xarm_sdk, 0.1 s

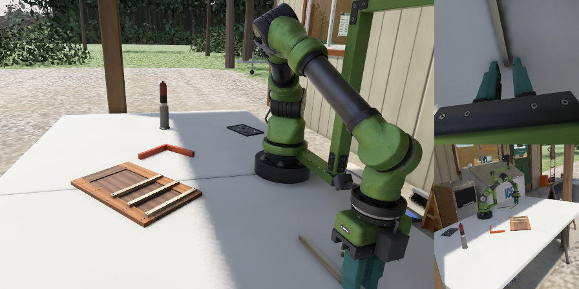R 88 474 29, 0 0 -100, -100 -10 -1, 22. Camera 393 787 382, -22 -92 -33, -97 22 2
arm.set_servo_cartesian([88.4, 473.9, 29.1, -179.7, 0.1, -84.5])
arm.set_gripper_position(203)

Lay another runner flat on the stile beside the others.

arm.set_servo_cartesian([87.4, 473.9, 23.1, -179.7, 0.1, -84.5])
